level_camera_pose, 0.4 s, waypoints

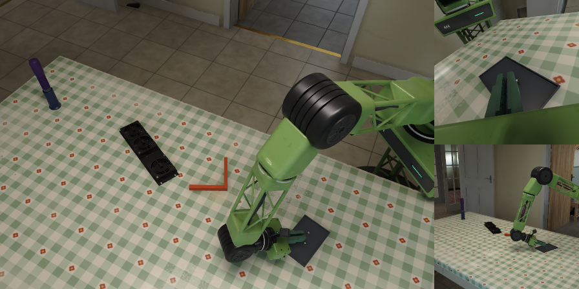R 272 1058 486, 90 36 24, 24 2 -97, 6. Base. Camera 1084, 0 78 63, 100 0 0
R568764371590536524524502403006 B500500500

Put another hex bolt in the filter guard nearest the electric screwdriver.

R567763371591535524524502403000
